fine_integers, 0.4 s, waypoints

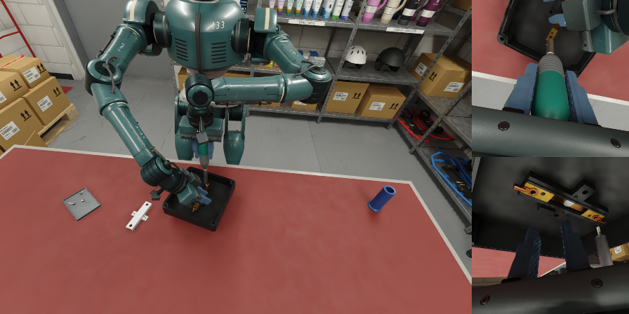R 501 66 74, -23 53 -82, -87 -50 -7, 25. L 443 59 217, 0 0 -100, 0 -100 0, 30. Base. Camera 900 166 677, -70 -2 -71, -7 100 5
50075,6620,7435,-23443,13231,6862,2489,44314,5904,21734,-31391,44,56,3005,0,0,0

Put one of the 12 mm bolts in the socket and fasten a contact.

50096,6584,5154,-23614,13100,6991,2489,44304,5901,21818,-31390,43,52,42,3,5,2
